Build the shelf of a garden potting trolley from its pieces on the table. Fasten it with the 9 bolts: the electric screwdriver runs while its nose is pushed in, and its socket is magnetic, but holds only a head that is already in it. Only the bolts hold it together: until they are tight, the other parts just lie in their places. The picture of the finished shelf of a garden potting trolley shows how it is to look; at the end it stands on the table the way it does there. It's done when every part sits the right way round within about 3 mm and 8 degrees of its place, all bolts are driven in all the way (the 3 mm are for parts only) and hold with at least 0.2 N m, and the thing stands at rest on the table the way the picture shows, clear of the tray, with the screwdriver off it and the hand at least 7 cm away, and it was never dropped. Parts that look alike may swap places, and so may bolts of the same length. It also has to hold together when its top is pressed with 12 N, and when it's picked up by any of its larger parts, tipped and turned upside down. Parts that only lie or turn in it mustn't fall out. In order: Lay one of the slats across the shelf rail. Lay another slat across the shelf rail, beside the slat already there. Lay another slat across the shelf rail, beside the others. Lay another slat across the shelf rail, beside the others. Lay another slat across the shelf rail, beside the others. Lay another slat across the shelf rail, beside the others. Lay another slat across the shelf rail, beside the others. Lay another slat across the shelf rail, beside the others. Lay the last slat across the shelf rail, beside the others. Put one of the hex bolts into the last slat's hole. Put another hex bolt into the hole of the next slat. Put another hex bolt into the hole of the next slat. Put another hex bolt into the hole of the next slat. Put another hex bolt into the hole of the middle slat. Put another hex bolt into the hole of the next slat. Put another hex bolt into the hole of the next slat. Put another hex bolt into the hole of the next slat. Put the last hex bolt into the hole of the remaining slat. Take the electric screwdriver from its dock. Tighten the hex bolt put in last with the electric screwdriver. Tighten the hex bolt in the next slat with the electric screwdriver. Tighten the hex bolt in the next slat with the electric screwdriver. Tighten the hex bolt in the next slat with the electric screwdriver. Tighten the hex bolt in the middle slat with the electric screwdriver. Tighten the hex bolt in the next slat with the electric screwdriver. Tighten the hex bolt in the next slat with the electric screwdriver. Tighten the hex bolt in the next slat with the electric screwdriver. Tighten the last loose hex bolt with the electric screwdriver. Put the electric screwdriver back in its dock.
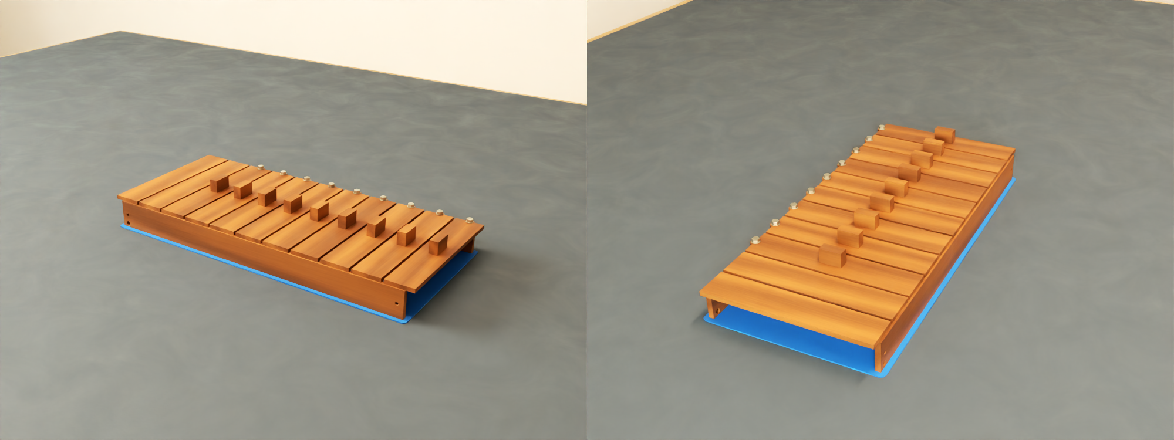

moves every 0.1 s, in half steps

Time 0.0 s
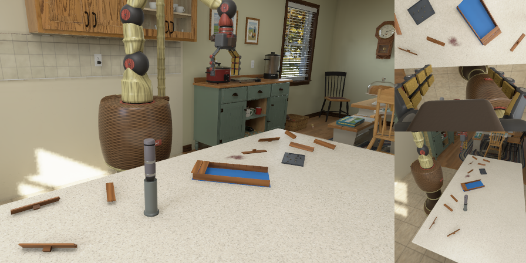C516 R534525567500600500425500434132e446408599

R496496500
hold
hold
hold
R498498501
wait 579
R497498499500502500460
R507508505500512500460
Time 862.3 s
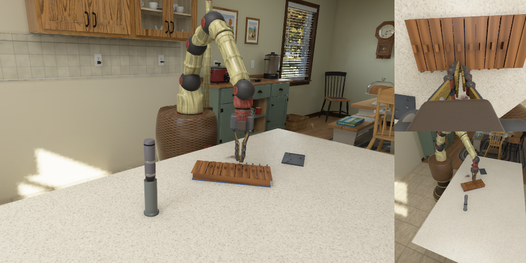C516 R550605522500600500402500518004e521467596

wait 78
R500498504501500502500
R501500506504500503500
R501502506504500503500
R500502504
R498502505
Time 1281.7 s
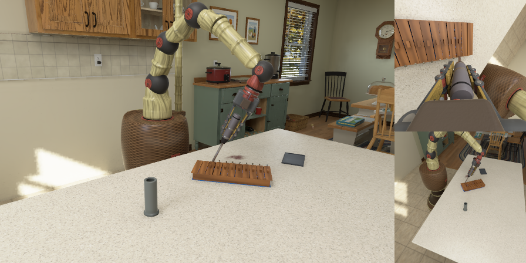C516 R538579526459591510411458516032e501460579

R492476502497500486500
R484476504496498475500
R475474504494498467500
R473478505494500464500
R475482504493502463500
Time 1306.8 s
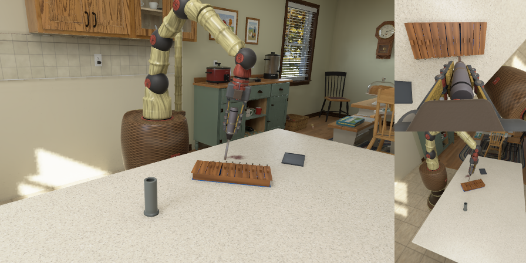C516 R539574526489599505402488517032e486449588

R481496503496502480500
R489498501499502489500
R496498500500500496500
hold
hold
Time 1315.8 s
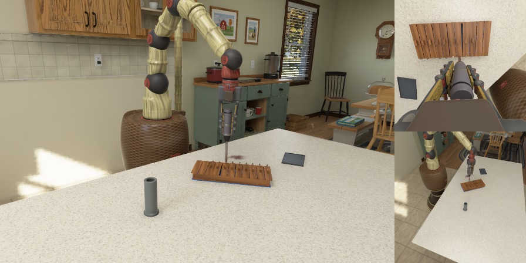C516 R536576527499600503402499518032e481447590

R496504502
hold
R495504503
hold
R495506503
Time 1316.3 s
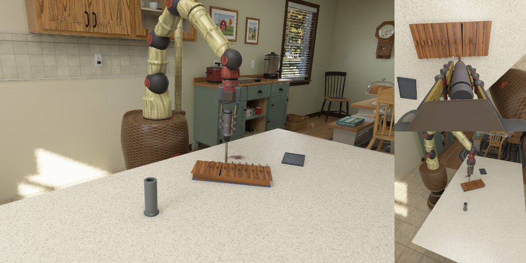C516 R536577527499600502402499518032e481447590

hold
hold
R496504502
hold
hold
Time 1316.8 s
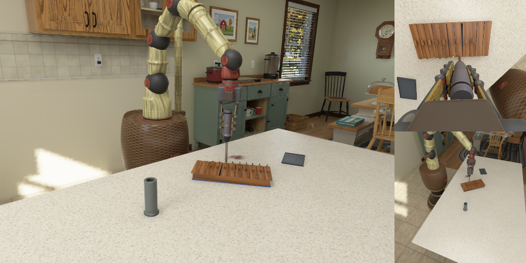C516 R536577527499600503402499518032e481447590

hold
hold
hold
hold
hold
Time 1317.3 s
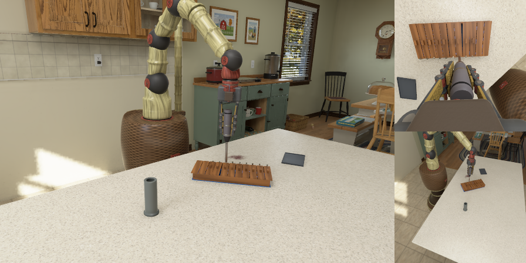C516 R536577527499600503402499518032e481447590

hold
hold
hold
R496506502
hold
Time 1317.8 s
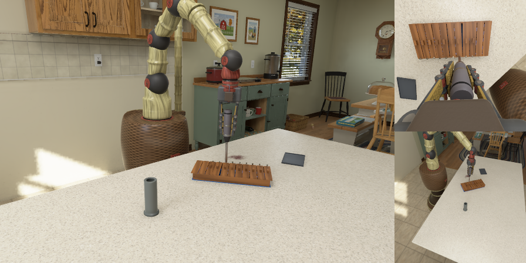C516 R536577527499600503402499518032e481447589

hold
hold
hold
hold
R496506502
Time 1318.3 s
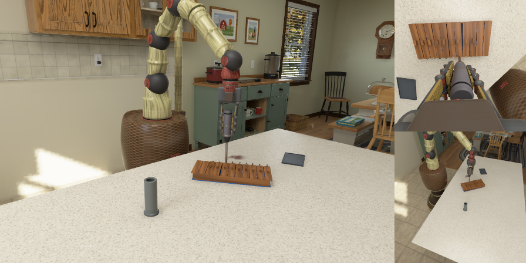C516 R536577527499600503402499518032e481447589

hold
hold
hold
hold
hold
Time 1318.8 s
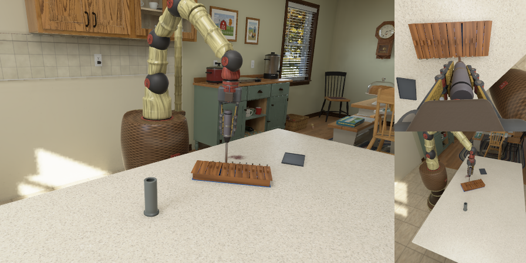C516 R536578527499600503402498518032e481447589

R496506502
hold
hold
hold
hold
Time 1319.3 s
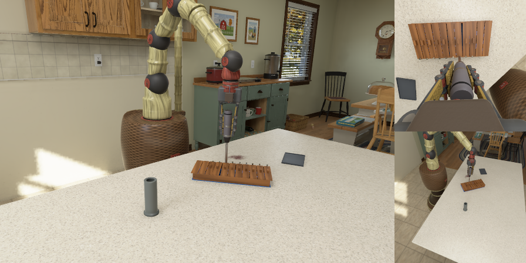C516 R536578526499600503402498518032e482448589

R496506502
hold
hold
hold
hold
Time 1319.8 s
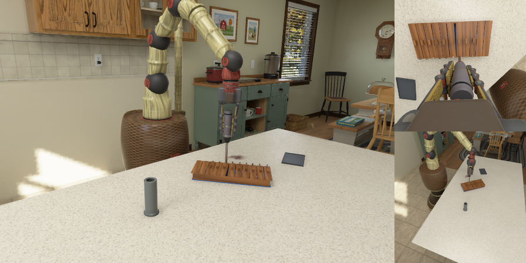C516 R537578527499600503402498517032e482448589

hold
R495506503
hold
hold
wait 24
R498502501501500502500
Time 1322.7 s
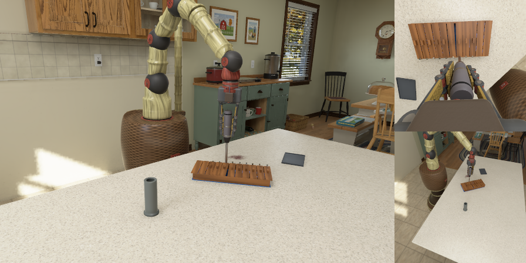C516 R536578527499600503402499518032e482448589

R500496500500500504500
R511492499501500511500
R528496496503500523500
R540500494505500534500
R546506493507500537500
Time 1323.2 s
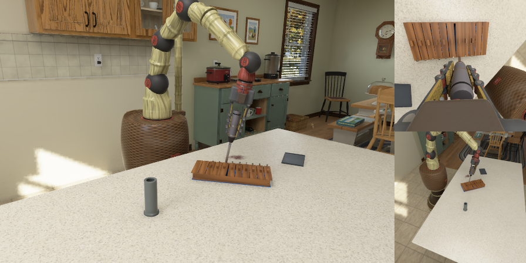C516 R544578525479598506404479517032e492453584

R545508494506500536500
R540510494506500536500
R529510495505500527500
R513506500503500514500
hold
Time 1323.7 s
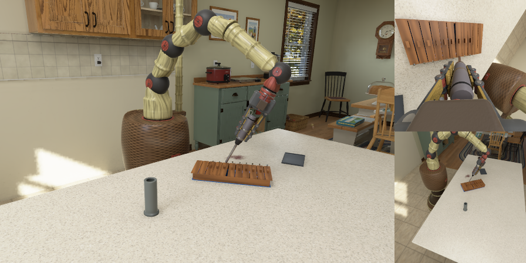C516 R552580524456589510412455516032e510468576

hold
hold
hold
hold
hold
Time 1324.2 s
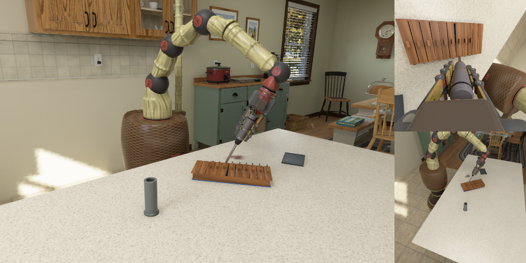C516 R552580524457590509412456516032e510467576

hold
hold
hold
hold
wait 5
R496498500
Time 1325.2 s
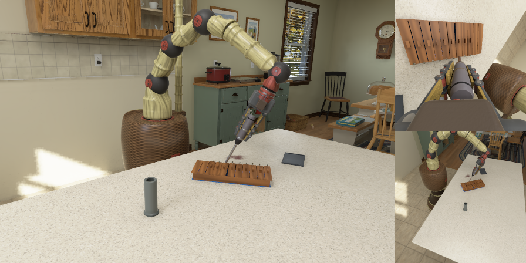C516 R552580524457590509412456516032e510467576

R497496499
R497492499
R497488499
R496482500501500497500
R492476502498500488500
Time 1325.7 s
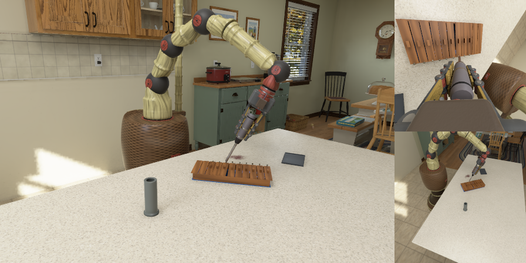C516 R552579524458590510411457516032e510467576

R484474504496500475500
R476474506493500465500
R471478505493500463500
R472482504494500464500
R474484503494500467500
